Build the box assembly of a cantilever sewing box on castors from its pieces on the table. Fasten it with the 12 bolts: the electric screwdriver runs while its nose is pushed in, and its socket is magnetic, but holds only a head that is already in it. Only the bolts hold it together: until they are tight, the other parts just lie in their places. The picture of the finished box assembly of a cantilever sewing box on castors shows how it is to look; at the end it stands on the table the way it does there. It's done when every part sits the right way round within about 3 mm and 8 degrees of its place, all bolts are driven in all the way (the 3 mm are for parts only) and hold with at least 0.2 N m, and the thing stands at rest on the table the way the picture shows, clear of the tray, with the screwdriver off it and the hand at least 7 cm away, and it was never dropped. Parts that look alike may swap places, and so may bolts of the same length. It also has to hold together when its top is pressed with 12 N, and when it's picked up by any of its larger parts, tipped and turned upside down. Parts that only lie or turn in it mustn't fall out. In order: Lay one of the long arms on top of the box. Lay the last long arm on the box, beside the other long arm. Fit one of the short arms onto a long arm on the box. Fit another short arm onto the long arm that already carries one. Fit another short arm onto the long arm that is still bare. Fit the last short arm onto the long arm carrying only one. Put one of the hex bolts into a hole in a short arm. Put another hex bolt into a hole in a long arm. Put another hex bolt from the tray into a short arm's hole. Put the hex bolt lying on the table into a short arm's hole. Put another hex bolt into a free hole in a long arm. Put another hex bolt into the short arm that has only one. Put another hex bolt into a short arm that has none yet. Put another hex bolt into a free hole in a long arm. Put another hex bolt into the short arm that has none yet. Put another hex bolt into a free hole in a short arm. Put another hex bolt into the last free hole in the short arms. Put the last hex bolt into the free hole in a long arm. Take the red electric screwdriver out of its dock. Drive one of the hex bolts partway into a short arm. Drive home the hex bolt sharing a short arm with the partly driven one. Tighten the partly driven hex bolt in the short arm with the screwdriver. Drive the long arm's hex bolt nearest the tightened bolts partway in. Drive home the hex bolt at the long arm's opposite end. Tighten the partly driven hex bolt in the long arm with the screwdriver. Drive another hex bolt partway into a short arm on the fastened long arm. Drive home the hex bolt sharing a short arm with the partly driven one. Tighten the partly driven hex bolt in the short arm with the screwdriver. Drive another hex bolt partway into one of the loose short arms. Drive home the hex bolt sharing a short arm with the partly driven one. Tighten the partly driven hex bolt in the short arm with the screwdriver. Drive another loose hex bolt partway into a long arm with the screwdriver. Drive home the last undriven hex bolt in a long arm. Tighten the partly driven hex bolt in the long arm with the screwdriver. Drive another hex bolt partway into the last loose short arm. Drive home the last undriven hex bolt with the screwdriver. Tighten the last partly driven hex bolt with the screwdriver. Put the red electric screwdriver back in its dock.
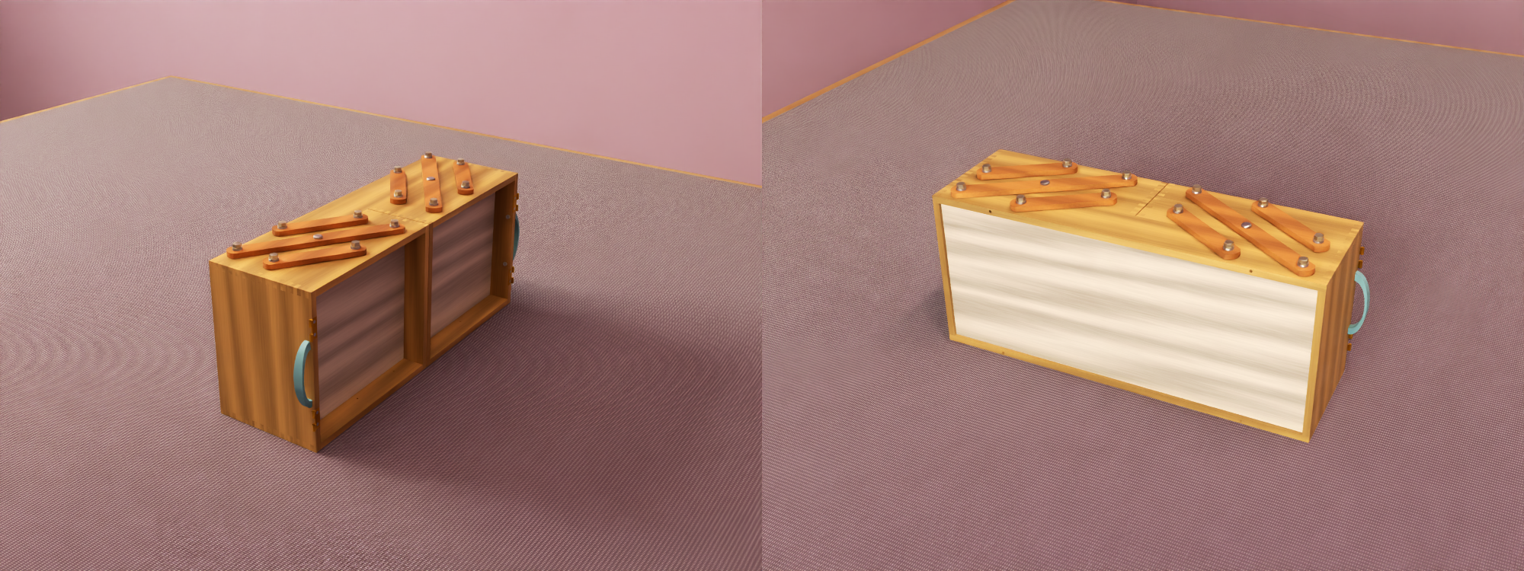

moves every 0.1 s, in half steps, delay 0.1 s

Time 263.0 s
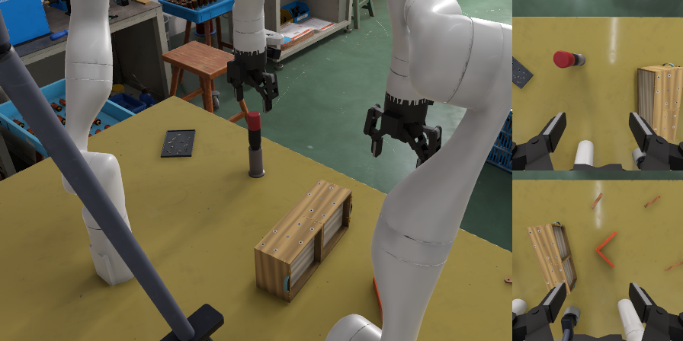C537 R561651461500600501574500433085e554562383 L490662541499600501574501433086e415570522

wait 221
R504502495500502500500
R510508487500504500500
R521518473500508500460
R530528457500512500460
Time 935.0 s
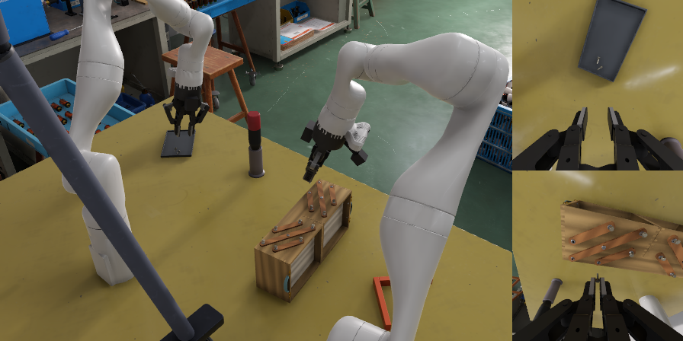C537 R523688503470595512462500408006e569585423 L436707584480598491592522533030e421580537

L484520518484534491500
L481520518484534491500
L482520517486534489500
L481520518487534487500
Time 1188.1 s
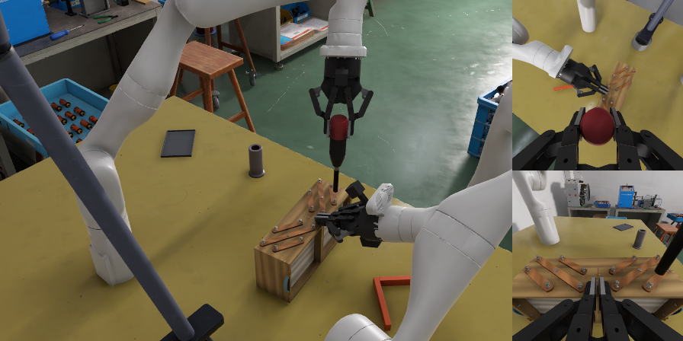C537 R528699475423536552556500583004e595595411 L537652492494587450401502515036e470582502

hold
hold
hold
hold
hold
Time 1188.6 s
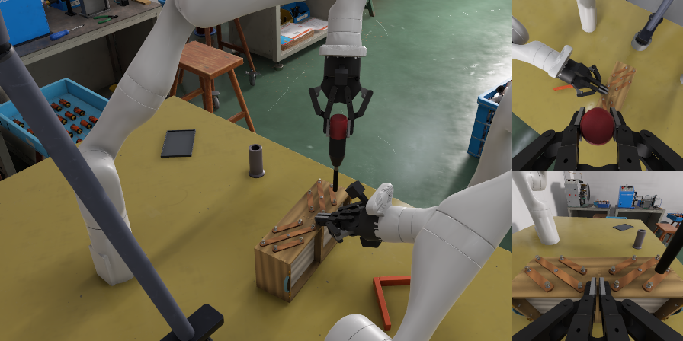C537 R528699475423536552556500583004e595595411 L537652492494587450401502514036e470582502

hold
hold
hold
hold
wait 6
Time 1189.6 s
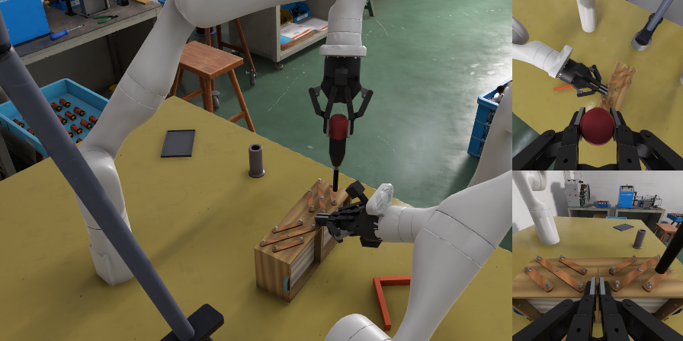C537 R528699475423536552556500583004e595595411 L537652492494587450401502514036e470582502

hold
hold
hold
hold
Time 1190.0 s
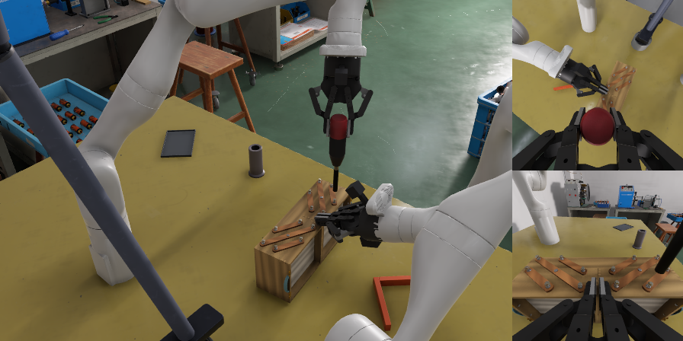C537 R528699475423536552556500583004e595595411 L537652492494587450401502514036e470582502

hold
hold
hold
hold
hold
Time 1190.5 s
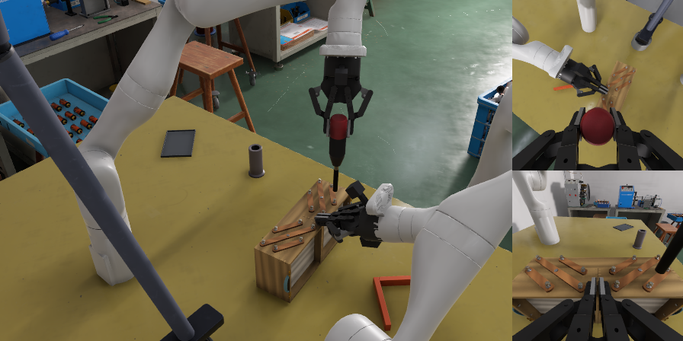C537 R528699475423536552556500583004e595595411 L537652492494587450401502514036e470582502

hold
hold
hold
R501508498
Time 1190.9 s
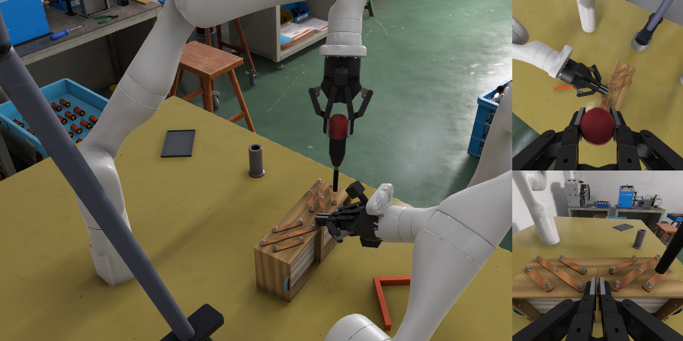C537 R528699475423536552556500583004e595595411 L537652492494587450401502514036e470582502

hold
R501510498
hold
hold
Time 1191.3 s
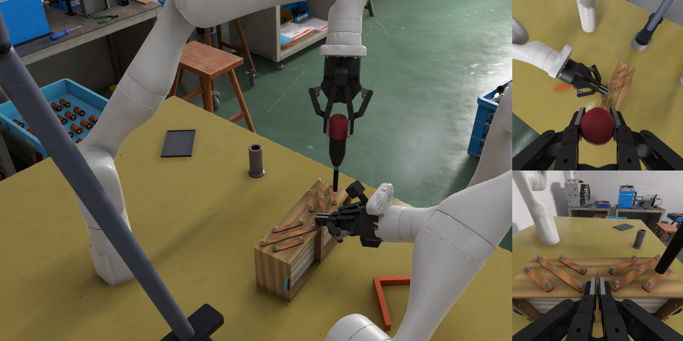C537 R528699475423536552556500583003e595595411 L537652492494587450401502514036e470582502

hold
hold
hold
hold
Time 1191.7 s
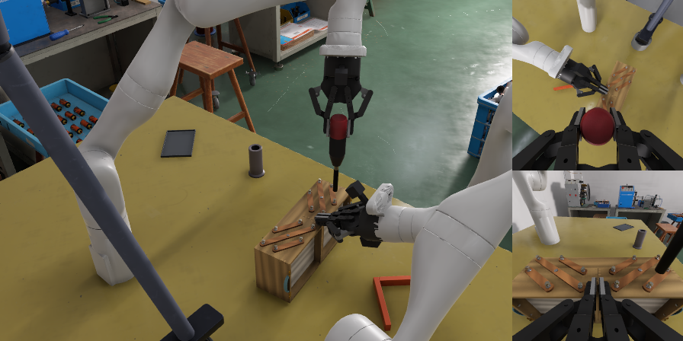C537 R528699475423536552556500583004e595595411 L537652492494587450401502514036e470582502

R500508497
hold
R500510497
hold
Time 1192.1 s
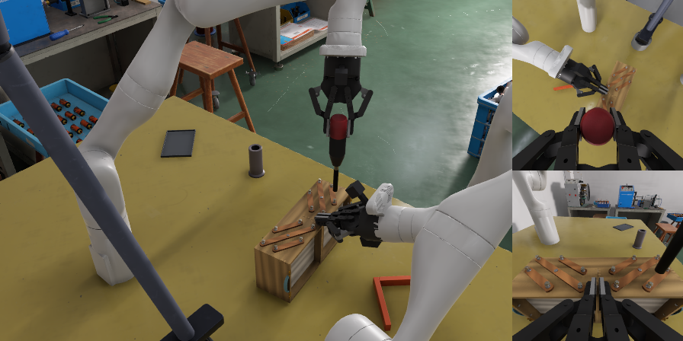C537 R528699475423536552556500583004e595595411 L537652492494587450401502514036e470582502

hold
hold
hold
hold
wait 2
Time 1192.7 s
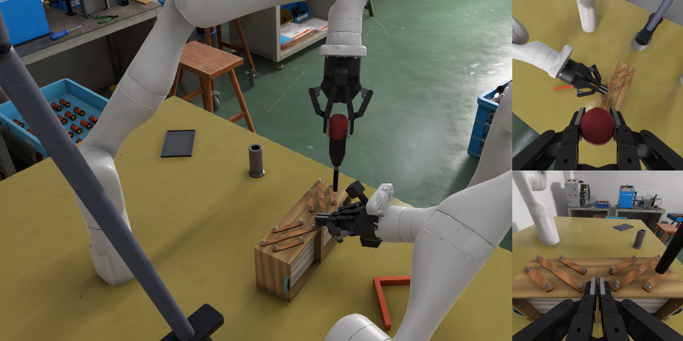C537 R528699475423536552556500583004e595595411 L537652492494587450401502514036e470582502

hold
hold
L500500500
L500504500
L500508500
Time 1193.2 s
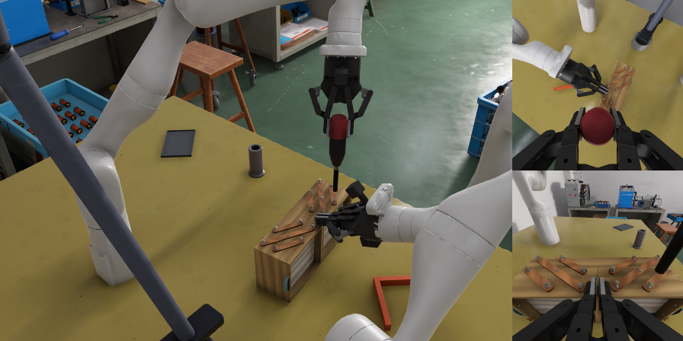C537 R528699475423536552556500583004e595595411 L537652492494587450401502514036e470582502

L500512500
L500514500
L500512500
L500512500
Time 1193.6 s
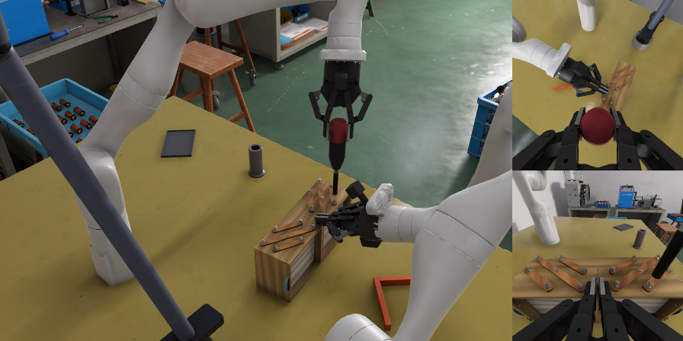C537 R528699475423536552556500583004e595595411 L537654492494587450401502514036e470582502

L499512502
R501508498 L499512502
R500510497
L502502501
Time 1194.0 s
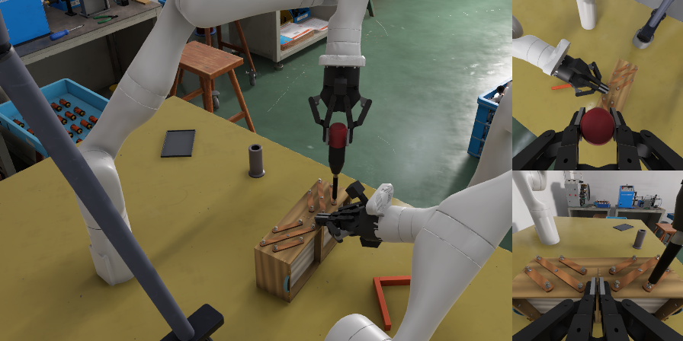C537 R528699475423536552556500583003e595595411 L537657492494587450401502515036e470582502

hold
L500498500
hold
R501508498
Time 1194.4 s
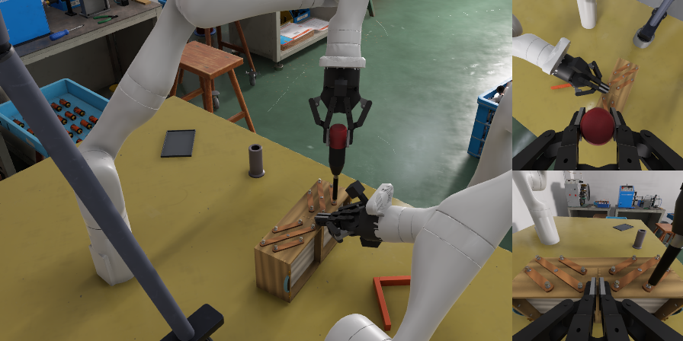C537 R528699475423536552556500583003e595595411 L537658492494587450401502514036e470582502

R500510497 L500496500
L500492500
L500488500
L500488500
